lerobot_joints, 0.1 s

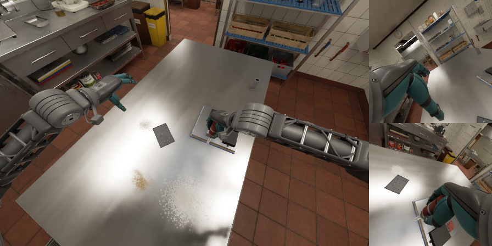R joints 86 53 -84 124 66 -70 54, 475 -112 1007, -10 3 -99, 93 37 -8, 27, tips 15 26 124, 24 68 125, 5 68 126, -11 43 56. L joints 40 66 -28 124 53 -53 31, 568 242 1110, 43 -17 -88, -83 30 -47, 96, tips 15 12 123, 21 -106 124, 4 -106 125, -13 -107 122. Torso joints 328. Base. Head 3 59. Camera 228 3 1477, 51 2 -86, 4 -100 0
{"right_j1.pos": 85.8, "right_j2.pos": 53.2, "right_j3.pos": -84.2, "right_j4.pos": 124.1, "right_j5.pos": 66.2, "right_j6.pos": -70.3, "right_j7.pos": 53.7, "right_grip.pos": 28, "right_thumb_x.pos": 14.6, "right_thumb_y.pos": 26.2, "right_thumb_z.pos": 124.2, "right_index_x.pos": 23.7, "right_index_y.pos": 67.7, "right_index_z.pos": 125.1, "right_middle_x.pos": 5.4, "right_middle_y.pos": 68.3, "right_middle_z.pos": 125.5, "right_ring_x.pos": -10.6, "right_ring_y.pos": 42.9, "right_ring_z.pos": 55.8, "left_j1.pos": 40.1, "left_j2.pos": 66.3, "left_j3.pos": -28.4, "left_j4.pos": 124.4, "left_j5.pos": 52.7, "left_j6.pos": -53.2, "left_j7.pos": 31.5, "left_grip.pos": 100, "left_thumb_x.pos": 15.0, "left_thumb_y.pos": 12.1, "left_thumb_z.pos": 122.9, "left_index_x.pos": 20.6, "left_index_y.pos": -105.7, "left_index_z.pos": 123.9, "left_middle_x.pos": 4.1, "left_middle_y.pos": -106.1, "left_middle_z.pos": 125.1, "left_ring_x.pos": -12.6, "left_ring_y.pos": -107.2, "left_ring_z.pos": 121.7, "t1.pos": 327.8, "forward.pos": 0.0, "left.pos": 0.0, "turn_left.pos": 0.0, "pan.pos": 2.5, "tilt.pos": 59.0}

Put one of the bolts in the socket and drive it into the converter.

{"right_j1.pos": 85.9, "right_j2.pos": 53.1, "right_j3.pos": -84.2, "right_j4.pos": 123.9, "right_j5.pos": 66.4, "right_j6.pos": -70.4, "right_j7.pos": 53.6, "right_grip.pos": 13, "right_thumb_x.pos": 17.2, "right_thumb_y.pos": 56.2, "right_thumb_z.pos": 113.2, "right_index_x.pos": 21.9, "right_index_y.pos": 52.5, "right_index_z.pos": 120.7, "right_middle_x.pos": 5.8, "right_middle_y.pos": 53.4, "right_middle_z.pos": 120.3, "right_ring_x.pos": -10.5, "right_ring_y.pos": 42.9, "right_ring_z.pos": 55.7, "left_j1.pos": 40.1, "left_j2.pos": 66.3, "left_j3.pos": -28.4, "left_j4.pos": 124.3, "left_j5.pos": 52.7, "left_j6.pos": -53.0, "left_j7.pos": 31.4, "left_grip.pos": 100, "left_thumb_x.pos": 15.0, "left_thumb_y.pos": 12.2, "left_thumb_z.pos": 122.9, "left_index_x.pos": 20.5, "left_index_y.pos": -105.6, "left_index_z.pos": 123.9, "left_middle_x.pos": 4.2, "left_middle_y.pos": -106.0, "left_middle_z.pos": 124.8, "left_ring_x.pos": -12.6, "left_ring_y.pos": -107.4, "left_ring_z.pos": 121.4, "t1.pos": 327.8, "forward.pos": 0.2, "left.pos": -0.2, "turn_left.pos": -2.3, "pan.pos": 2.5, "tilt.pos": 59.1}
